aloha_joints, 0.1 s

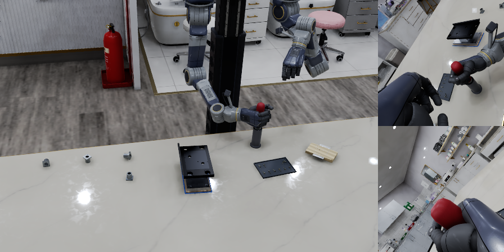R joints 12 10 -20 71 111 -54 -20, 500 29 171, -10 99 11, 99 9 10, 0, tips 35 62 103, 20 35 71, 6 36 68, -9 32 63, -22 31 61. L joints 29 48 -42 117 48 -106 7, 437 99 280, 0 0 -100, -77 64 0, 6, tips 18 -32 106, 18 -62 108, 7 -44 74, -10 -40 66, -21 -39 60. Torso joints 592. Base. Camera 1937 -651 1149, -80 18 -57, 20 98 2
[0.508, 0.841, -0.728, 2.043, 0.841, -1.854, 0.117, 0.06, 0.018, -0.032, 0.106, 0.018, -0.062, 0.108, 0.007, -0.044, 0.074, -0.010, -0.040, 0.066, -0.021, -0.039, 0.060, 0.204, 0.172, -0.351, 1.244, 1.945, -0.942, -0.345, 0.00, 0.035, 0.062, 0.103, 0.020, 0.035, 0.071, 0.006, 0.036, 0.068, -0.009, 0.032, 0.063, -0.022, 0.031, 0.061, 0.592, 0.000, 0.000, 0.000]

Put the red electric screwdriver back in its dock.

[0.508, 0.841, -0.728, 2.043, 0.840, -1.854, 0.117, 0.06, 0.018, -0.032, 0.106, 0.018, -0.062, 0.108, 0.007, -0.044, 0.074, -0.010, -0.040, 0.066, -0.022, -0.039, 0.060, 0.169, 0.162, -0.306, 1.248, 1.928, -0.944, -0.335, 0.00, 0.033, 0.041, 0.119, 0.020, 0.044, 0.101, 0.005, 0.044, 0.092, -0.010, 0.035, 0.077, -0.022, 0.034, 0.064, 0.591, 0.000, 0.000, 0.000]
